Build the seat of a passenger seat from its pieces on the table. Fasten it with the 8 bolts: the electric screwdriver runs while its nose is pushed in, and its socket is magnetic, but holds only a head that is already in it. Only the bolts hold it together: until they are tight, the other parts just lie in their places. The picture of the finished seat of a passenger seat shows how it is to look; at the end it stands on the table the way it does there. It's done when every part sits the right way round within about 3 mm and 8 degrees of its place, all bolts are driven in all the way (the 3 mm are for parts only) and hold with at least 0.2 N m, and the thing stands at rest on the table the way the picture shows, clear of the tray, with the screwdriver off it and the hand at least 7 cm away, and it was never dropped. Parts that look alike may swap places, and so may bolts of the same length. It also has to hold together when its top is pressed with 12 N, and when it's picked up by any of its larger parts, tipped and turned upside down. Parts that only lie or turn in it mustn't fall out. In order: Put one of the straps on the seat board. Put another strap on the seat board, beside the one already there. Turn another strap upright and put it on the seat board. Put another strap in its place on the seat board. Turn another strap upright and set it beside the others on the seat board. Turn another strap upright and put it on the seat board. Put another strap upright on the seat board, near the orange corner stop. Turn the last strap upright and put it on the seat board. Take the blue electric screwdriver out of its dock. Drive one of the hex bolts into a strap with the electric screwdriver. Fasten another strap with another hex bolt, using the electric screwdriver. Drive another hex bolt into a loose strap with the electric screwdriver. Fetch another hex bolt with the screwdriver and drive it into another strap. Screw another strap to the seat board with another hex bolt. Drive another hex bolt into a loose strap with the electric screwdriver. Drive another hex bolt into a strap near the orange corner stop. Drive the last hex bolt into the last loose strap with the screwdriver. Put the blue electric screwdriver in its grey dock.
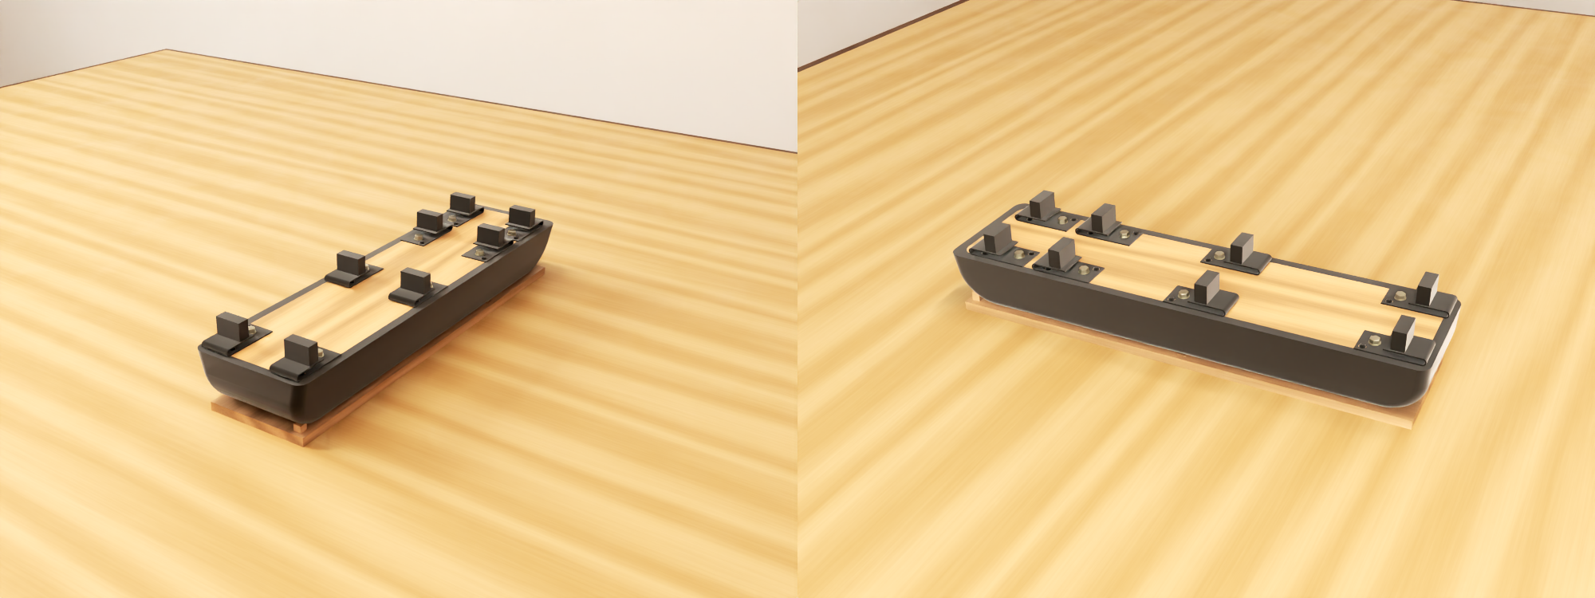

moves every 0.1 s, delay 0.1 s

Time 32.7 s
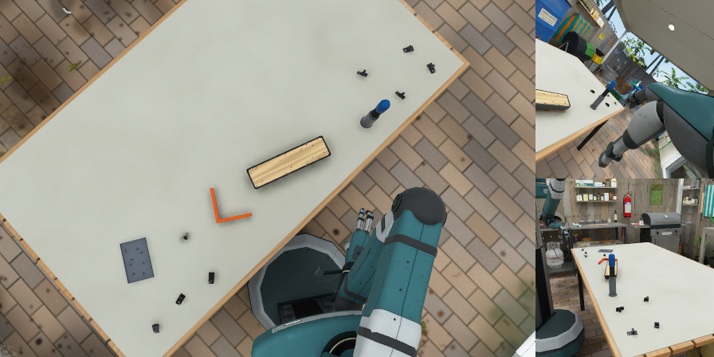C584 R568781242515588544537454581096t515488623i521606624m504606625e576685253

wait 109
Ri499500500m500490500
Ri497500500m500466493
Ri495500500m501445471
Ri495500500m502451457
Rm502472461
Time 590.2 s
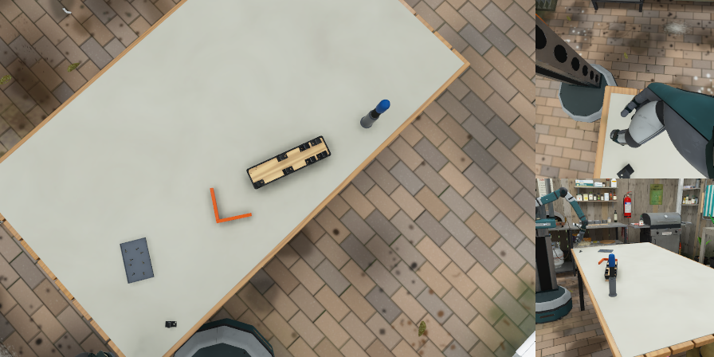C584 R394828129576564490436572474018t515524624i515570625m506544574e404701110

R509500508509516504500
R509500508509516504500
R509500508508516504500
R509500509508516504500
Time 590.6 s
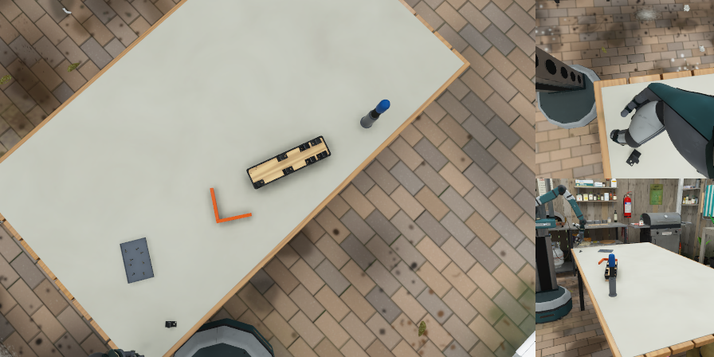C584 R397829133569570481429570500018t515524624i515570625m506544574e410696112

R509501509508516504500
R510500508508516504500
R510500508508516505500
R509500508508516505500
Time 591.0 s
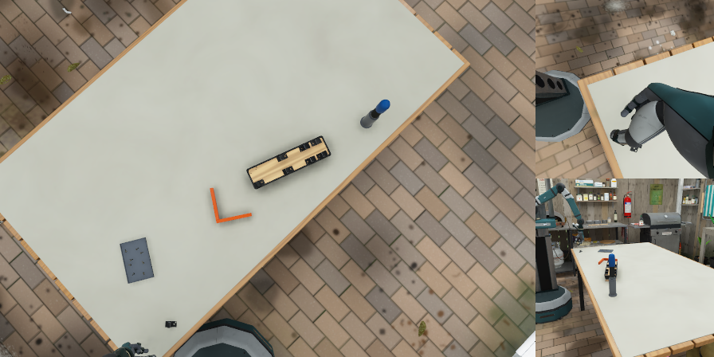C584 R401829136559576474428565526018t515524624i515570625m506544574e415692113

R509499508508516505500
R509499507507516505500
R509499507507516505500
R510499507507516506500
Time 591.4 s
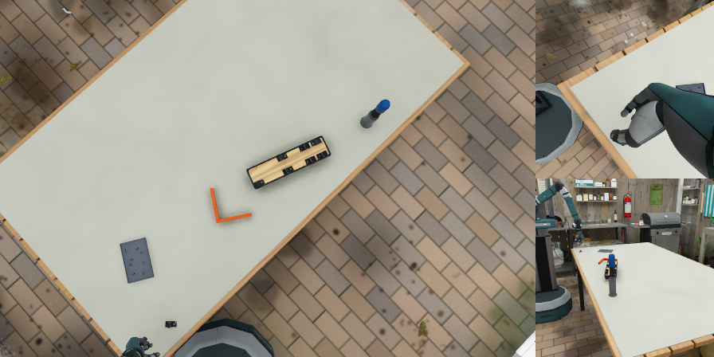C584 R404829140546583470433555549018t515524624i515570625m506544574e420689113

R510500508508516506500
R511501509507516506500
R510502508507516506500
R510502508507516507500
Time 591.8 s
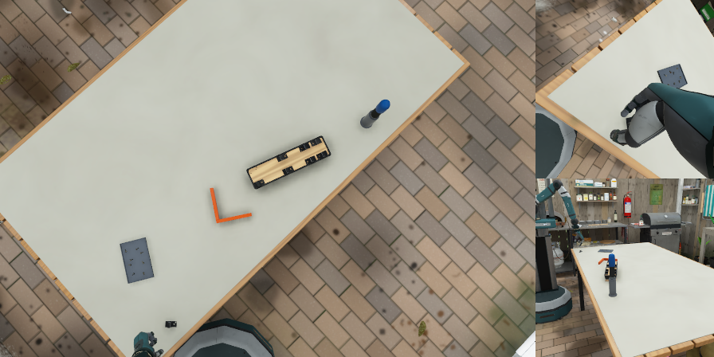C584 R408830143531590469443543570018t515524624i515570625m506544574e425687114

R510502508507516507500
R511503508507516507500
R511504507507516507500
R511504507507515507500
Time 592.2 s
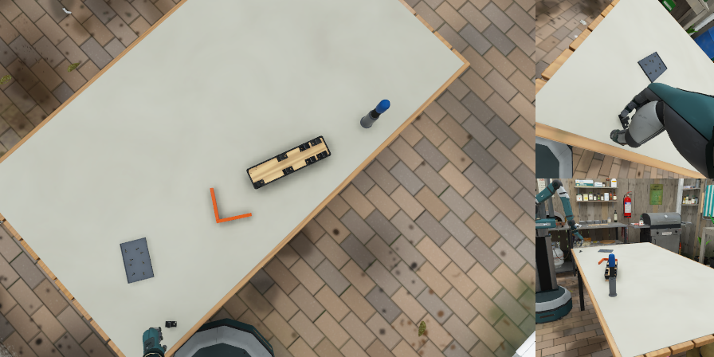C584 R411831147514595473459530586018t515524624i515570625m506544574e428687116

R511503507507515508500
R511503507507515508500
R511504507507515509500
R512505506507515509500
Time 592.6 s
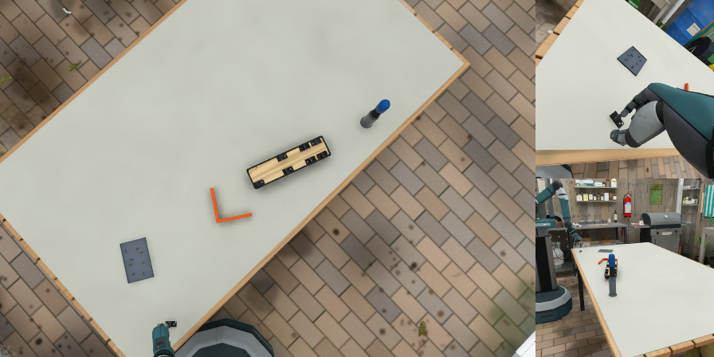C584 R415832150497598482477517596018t515524624i515570625m506544574e432689119

R512504507507515509500
R511504508506515509500
R510504507506513509500
R509504506506511508500
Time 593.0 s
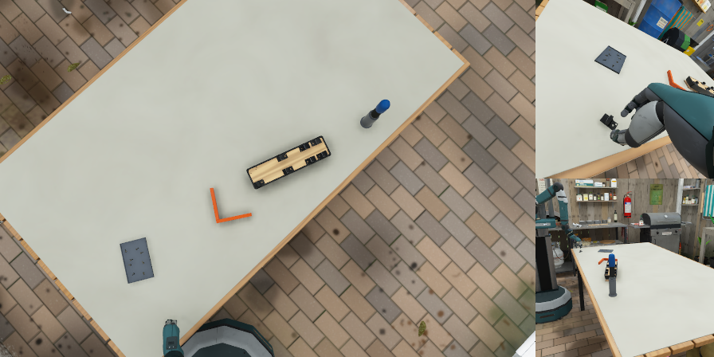C584 R419834154480598494497506600018t515524624i515570625m506544574e435693123

R507503504505508506500
R505502502503505504500
hold
hold
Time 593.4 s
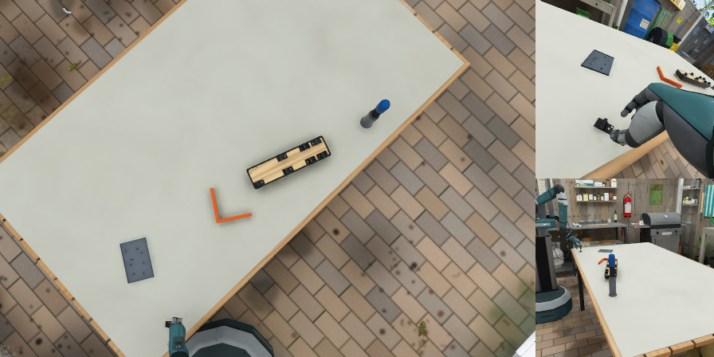C584 R421835156473596502507500600018t515524624i515570625m506544574e436697126

R501500500500500500500
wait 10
R498502500
R495505500500499500500
R490509500500498500500
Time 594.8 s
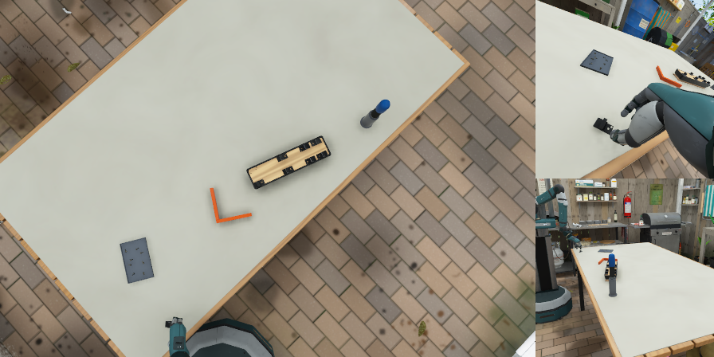C584 R421836156472596502507500600018t515524624i515570625m506544574e436698127

R487511500500497500500
R488512500500497500500
R491511500500498500500
R494508500
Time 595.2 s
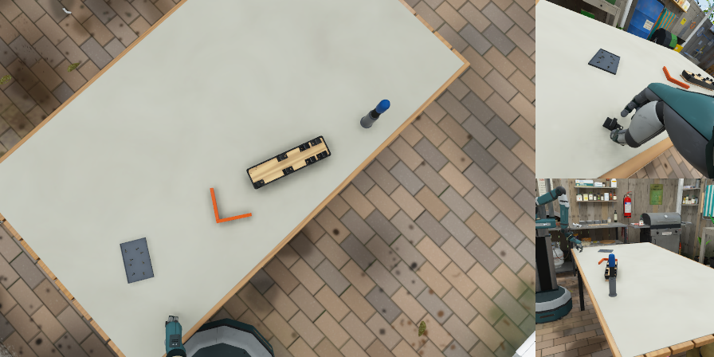C584 R416840156472596501504500600018t515524624i515570625m506544574e433702128

R496504500500499500500
R498501500
hold
Rt500503500i500496500
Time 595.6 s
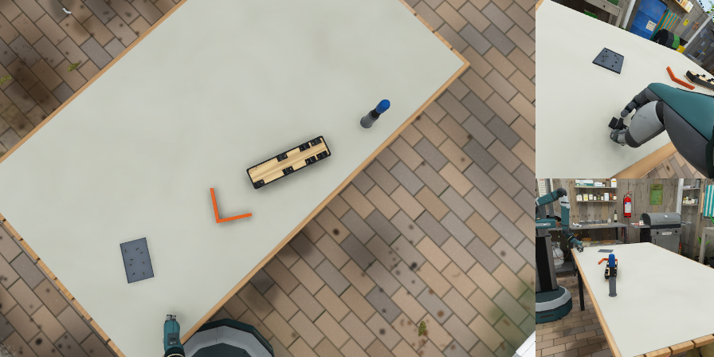C584 R414842156472596500502500600018t515524624i515570625m506544574e431705128

Rt500505500i500495500
Ri500495500
Rt500504500i500495500
Rt500504500i500495500
Rt500504500i500494500
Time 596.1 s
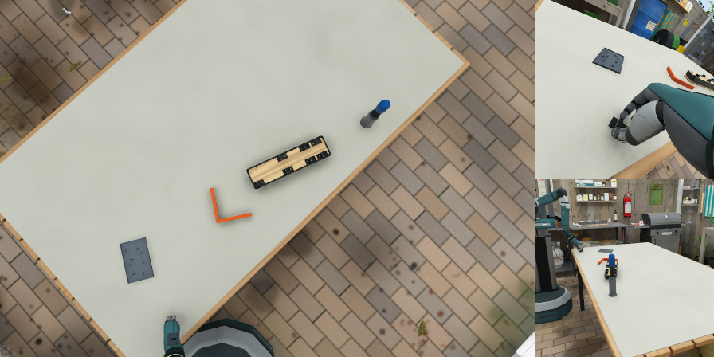C584 R414842156472596500502500600010t515528624i515565626m506544574e431705128

Rt500504500i500494500
Rt500501500i500498500
Rt501504499i501495498m500500499
Rt501508497i502491496m500500497
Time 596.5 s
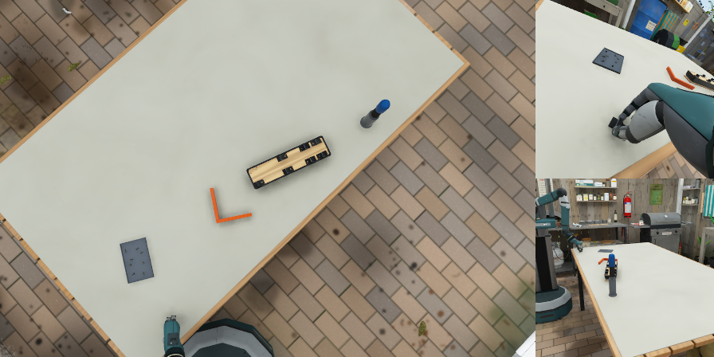C584 R414842156472596500502500600006t515531625i515561626m506544574e431704128

Rt501510497i502490496
Rm500500497
Rt501511497i501491497m500500497
Rm500500497
Rm500500497
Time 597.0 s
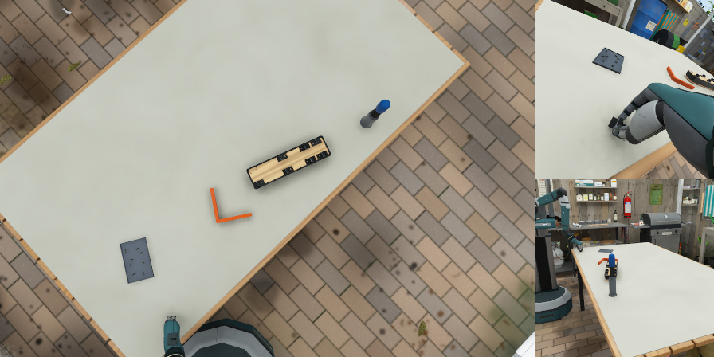C584 R414842156472596500502500600005t515531624i516559625m506544570e431705128

Rm500500497
Rm500500497
Rm500500497
Rm500500497
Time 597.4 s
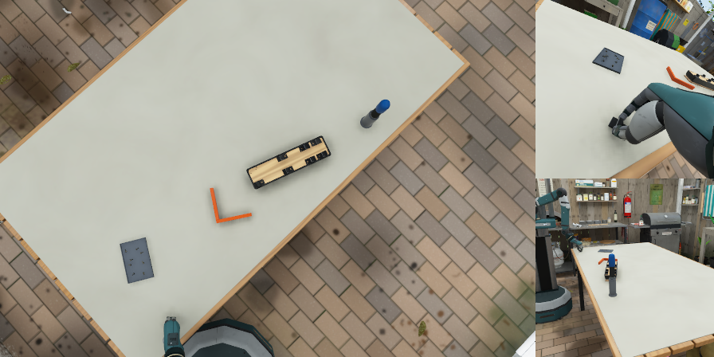C584 R414842156472596500502500600005t515531624i516559625m507544566e431705128

hold
Rm500501498
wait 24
R500499500
R500497500
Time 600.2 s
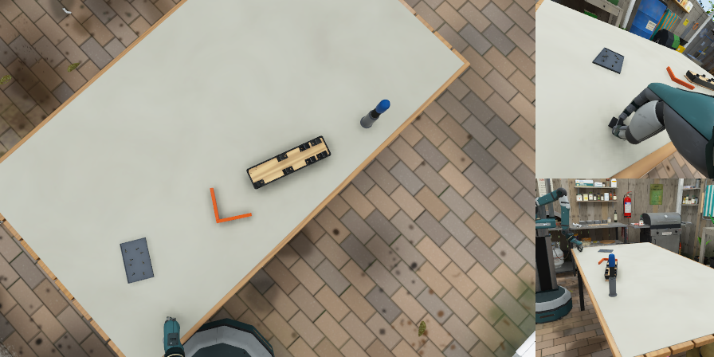C584 R414842156472596500502500600006t515531624i516559625m507545563e431705128

R500493500
R501489500
R501487500
R500488500
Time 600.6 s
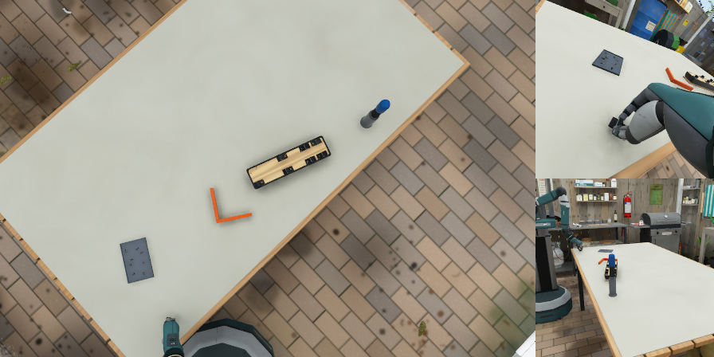C584 R414840156472596500502500600006t515531624i516559625m507545563e432702127

R500490500
R500492499
hold
hold
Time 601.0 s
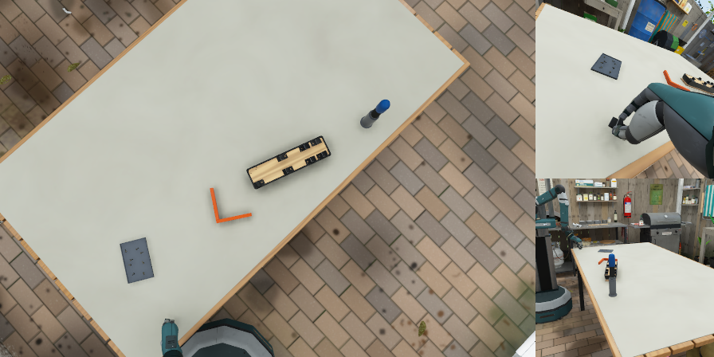C584 R415835156472596500502500600006t515531624i516559625m507545563e433697125

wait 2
R500499500
hold
B501500500
R500500500 B505500500
Rt501511497 B511500500
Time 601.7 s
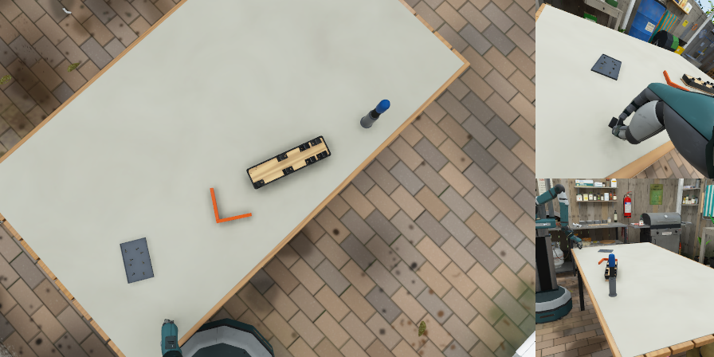C584 R415835156472596500502500600006t515531624i516559625m507545563e433697125

B517500500
B523500500
B528500500
Ri501491498 B534500500
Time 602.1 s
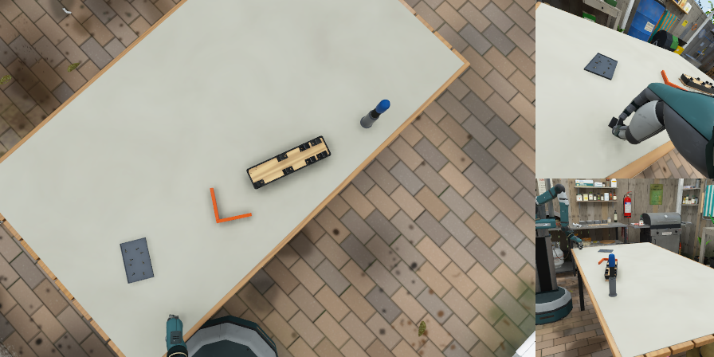C584 R419835160472596500502500600006t515531624i516559625m507545563e438697130

B539500500
B545500500
Ri502490497 B550500500
B554500500
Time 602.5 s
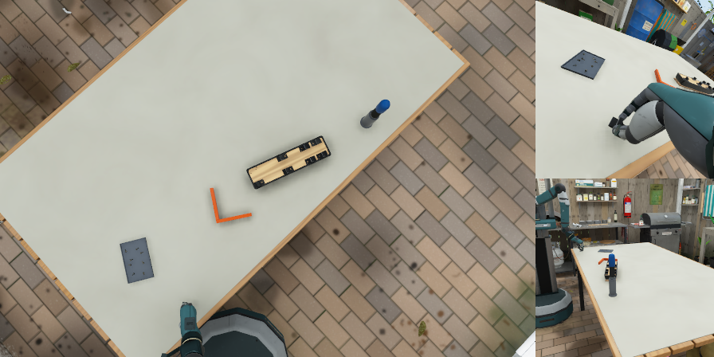C584 R431835172472596500502500600005t516532624i515560626m507545563e449697141

Rt500510497 B557500500
B561500500
B565500501
B568500501
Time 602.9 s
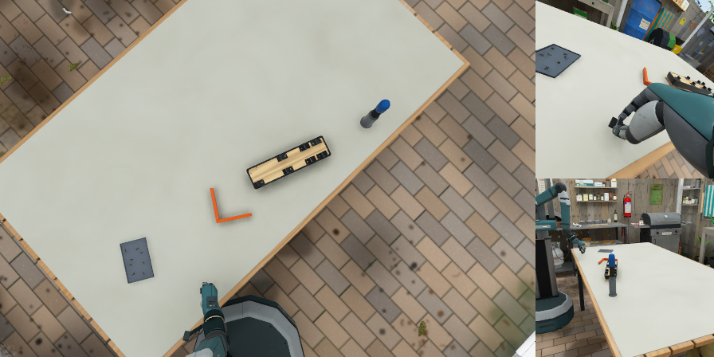C584 R449835189472596500502500600005t515532624i516560626m507545563e467697158

Rt501510497 B570500500
B571500500
Rt502510497 B573500500
B574500500
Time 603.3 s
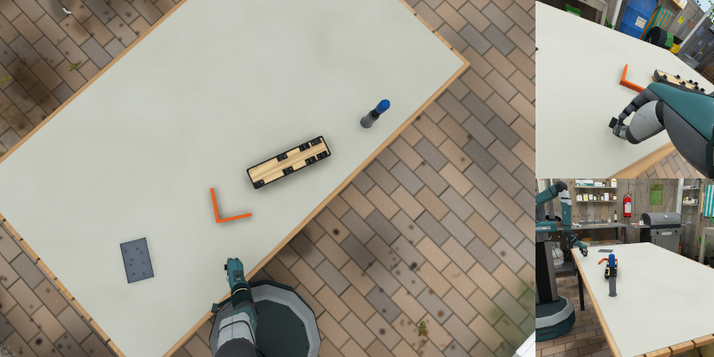C584 R471835210472596500502500600005t515532624i516560626m507545563e489697179

B575500500
B574500500
B573500500
B573500500
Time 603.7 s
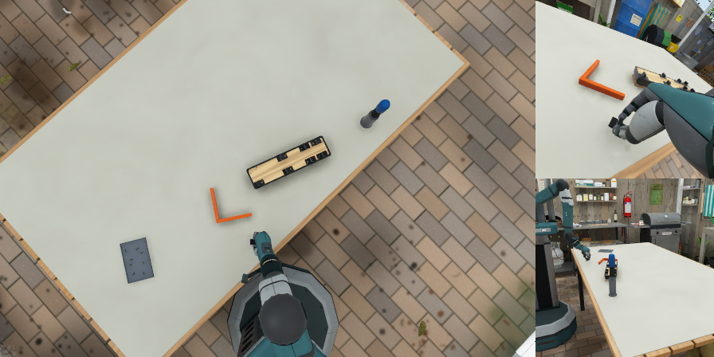C584 R494835232472596500502500600005t515532624i516560626m507545563e512697201

B571500500
B569500500
B566500500
B563500500
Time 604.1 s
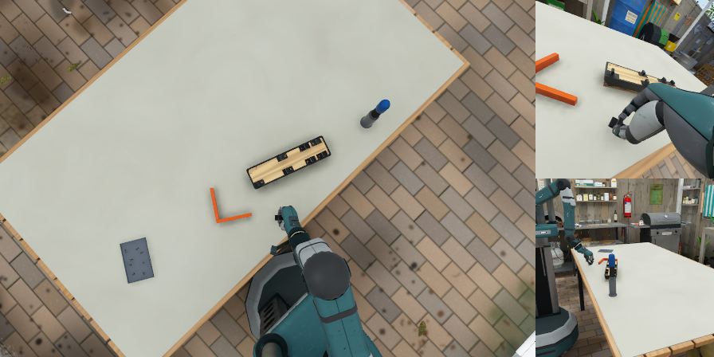C584 R516835253472596500502500600005t515532624i516560626m507545563e534697223

B559500500
B556500500
Ri501489496 B552500501
B547500501
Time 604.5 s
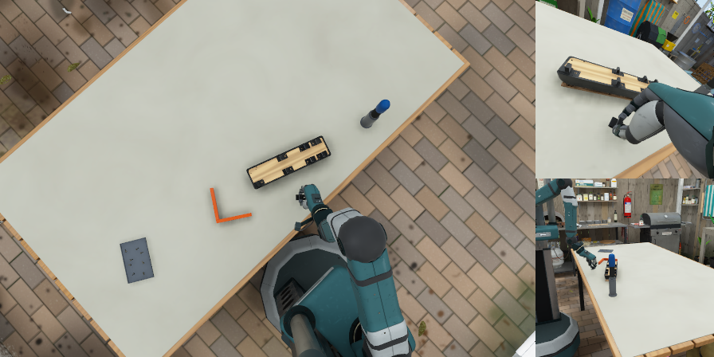C584 R535835271472596500502500600005t515532624i516560626m507545563e553697241

B542500500
B537500500
B532500500
Ri502490497 B526500500
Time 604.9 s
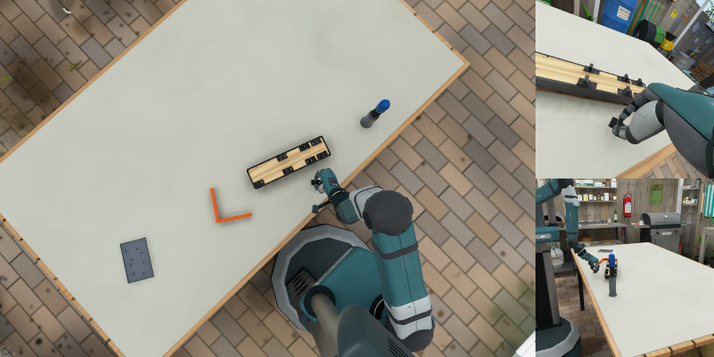C584 R548835284472596500502500600005t515532624i516560625m507545563e566697254

B520500500
B514500500
B508500500
hold
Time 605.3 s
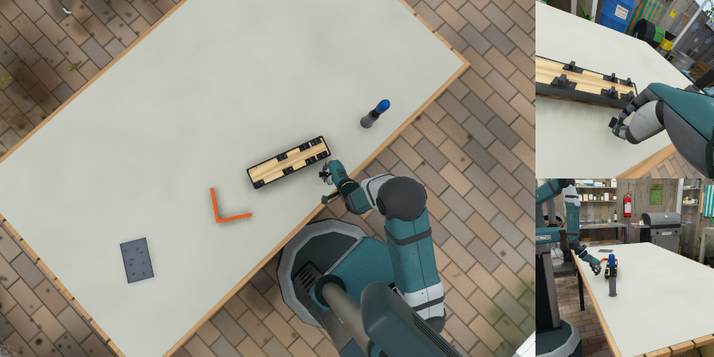C584 R555835291472596500502500600005t515532624i516560626m507545563e573697260

hold
hold
hold
hold
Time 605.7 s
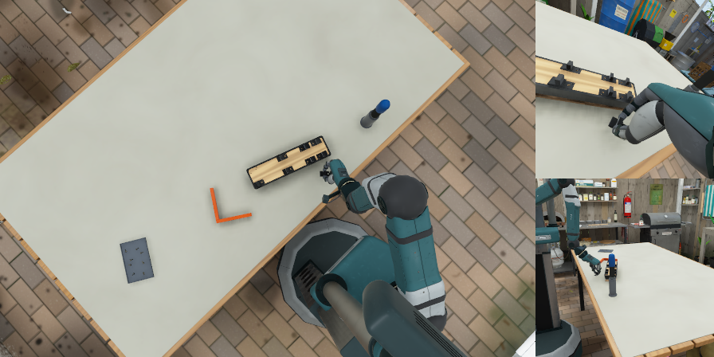C584 R555835291472596500502500600005t515532624i516560626m507545563e573697260

hold
hold
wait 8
R499499500
R496494500500499500500
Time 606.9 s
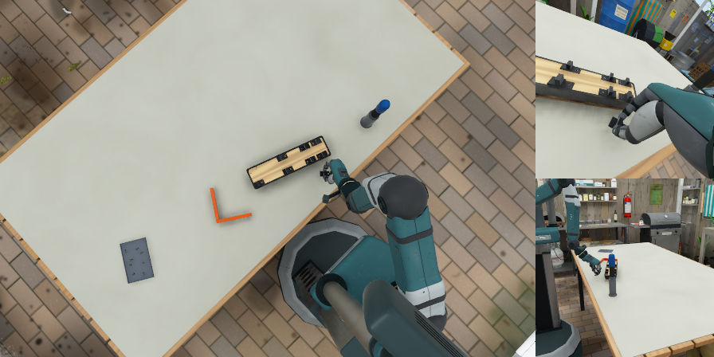C584 R555835291472596500502500600005t515532624i516560626m507545563e573697260

R492487500500498500500
R485477499500496500500
R477469499499494500500
R471463498499493500500
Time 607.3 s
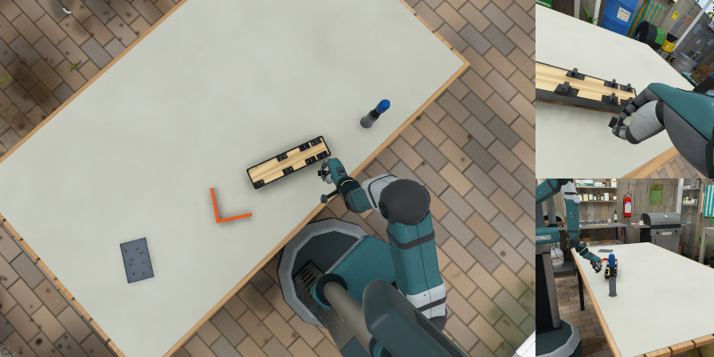C584 R551829291472596500499500600005t515532624i516560626m507545563e572692257

R467461498499493500500t502509498
R463465498499492500500
R459472499499491500500
R454482499499490500500t501510497
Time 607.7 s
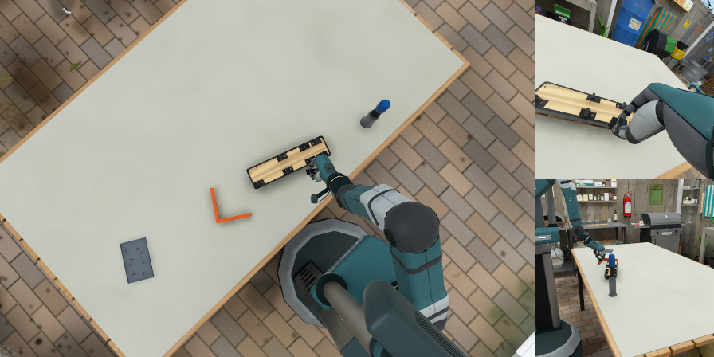C584 R538814290473596495488501599005t516532624i516560626m507545563e570679244

R450492498499490500500
R449503498499490500500
R451511499499491500500
R455520499499492500500
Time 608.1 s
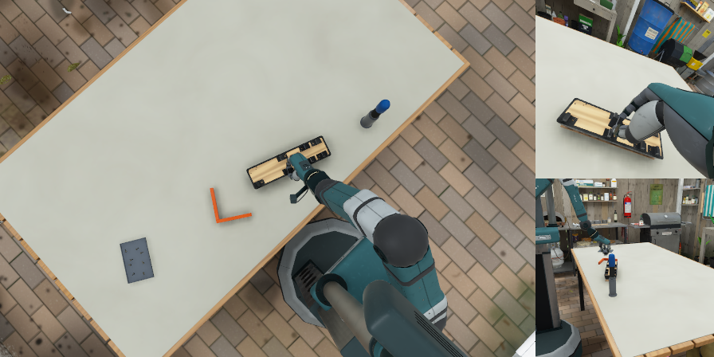C584 R518810290475596490474503596005t516532624i516560626m507545563e563678239

R459527499500493500500
R464530499500494500500
R469528499500496500500
R478521500500497501500
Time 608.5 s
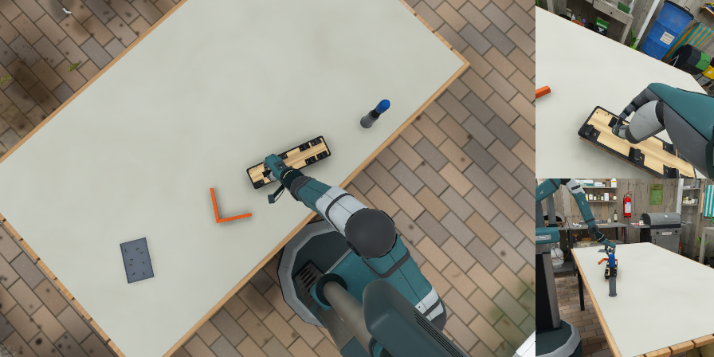C584 R500820290477597487464504593005t516532624i516560626m507545563e551690243

R487513500
R495506500500499500500
hold
R500500499
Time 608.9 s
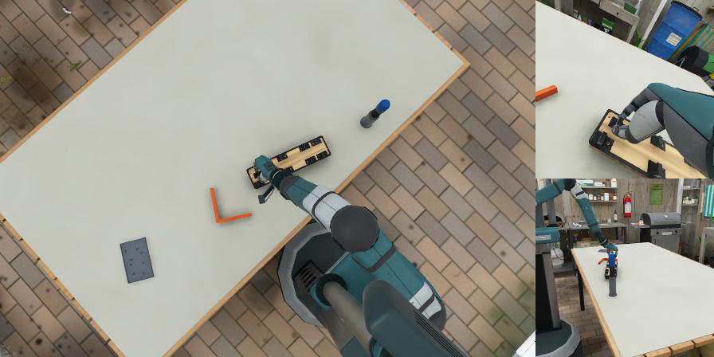C584 R494827290478596486461505592005t516532624i516560626m507545563e547696244

hold
Rt500509497
hold
hold
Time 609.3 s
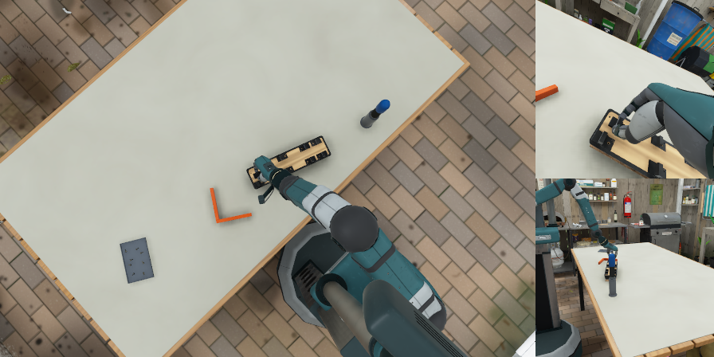C584 R494827290478596486460505592005t516532624i516560626m507545563e547696244

hold
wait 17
Rt501509498
hold
hold
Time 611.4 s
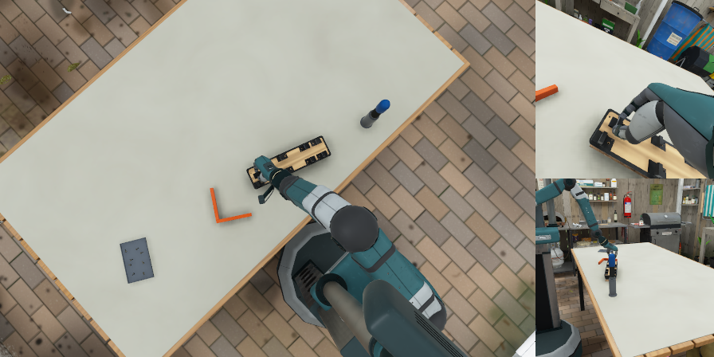C584 R494827290478596486460505592005t516532624i516560626m507545563e547696244

hold
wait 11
R498500502501500501500
R495501503
R491503506502499501500
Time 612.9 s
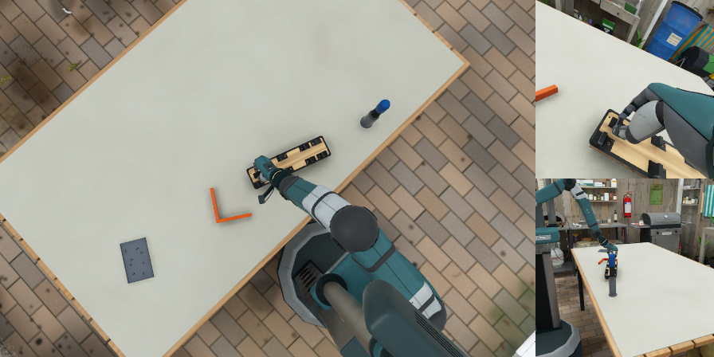C584 R494827290477596486460504592005t516532624i516560626m507545563e547697244

R488505508502499501500
R490507507502499501500
R493506505
R497506502501500501500
